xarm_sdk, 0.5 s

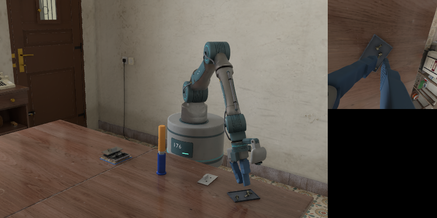R 463 505 826, 12 30 -95, 34 88 32, 14. Base. Camera 1752 979 1505, -79 -55 -27, -57 82 1
arm.set_servo_cartesian([462.9, 504.9, 825.8, 161.2, 0.1, 159.0])
arm.set_gripper_position(136)
base.move(0.0, 0.0, 0.0)

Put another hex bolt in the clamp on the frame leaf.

arm.set_servo_cartesian([464.4, 506.4, 813.6, 161.3, 0.0, 155.6])
base.move(0.0, 0.1, 0.0)
